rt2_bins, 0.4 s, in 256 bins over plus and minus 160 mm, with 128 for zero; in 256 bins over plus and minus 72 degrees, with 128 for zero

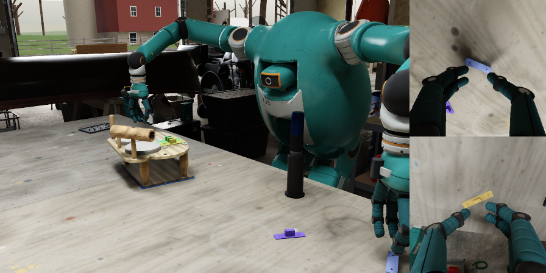R 410 -491 61, 0 0 -100, 21 -98 0, 27, tips 0 -23 146, 12 22 147, -12 22 147. L 538 597 60, 0 0 -100, 72 70 0, 33, tips 0 26 145, 12 -25 147, -12 -24 147. Base. Camera 1101 837 383, -59 -77 -26, -79 61 -3

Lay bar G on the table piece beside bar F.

0 128 128 128 128 128 128 200 128 128 128 128 128 128 128 128 128 134 114 107 128 128 116 188 128 128 128 128 128 128 128 128 128 128 128 128
